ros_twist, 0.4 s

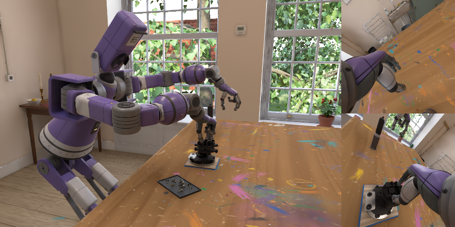R 565 63 872, 3 6 -100, 51 86 7, 19, tips 15 24 124, 15 69 125, 6 45 63, -11 43 56. L 612 437 943, 0 0 -100, -100 -8 0, 48, tips 15 -16 125, 24 -78 125, 6 -79 126, -10 -40 66. Base. Camera 816 -1068 1256, -34 91 -22, 94 34 -1

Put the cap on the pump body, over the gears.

right_twist: {linear: {x: 0.008, y: 0.001, z: -0.010}, angular: {x: -0.01, y: 0.17, z: -0.02}}
right_gripper: {position: 0.001}
right_thumb: {thumb_x: 0.000, thumb_y: -0.007, thumb_z: 0.003}
right_index: {index_x: -0.001, index_y: 0.008, index_z: 0.003}
right_middle: {middle_x: 0.000, middle_y: 0.000, middle_z: 0.003}
right_ring: {ring_x: 0.000, ring_y: 0.000, ring_z: 0.000}
left_twist: {linear: {x: 0.000, y: 0.000, z: 0.000}, angular: {x: 0.00, y: 0.00, z: 0.00}}
left_gripper: {position: 0.048}
left_thumb: {thumb_x: 0.000, thumb_y: 0.000, thumb_z: 0.000}
left_index: {index_x: 0.000, index_y: 0.000, index_z: 0.000}
left_middle: {middle_x: 0.000, middle_y: 0.000, middle_z: 0.000}
left_ring: {ring_x: 0.000, ring_y: 0.000, ring_z: 0.000}
cmd_vel: {linear: {x: 0.000, y: 0.000}, angular: {z: 0.000}}
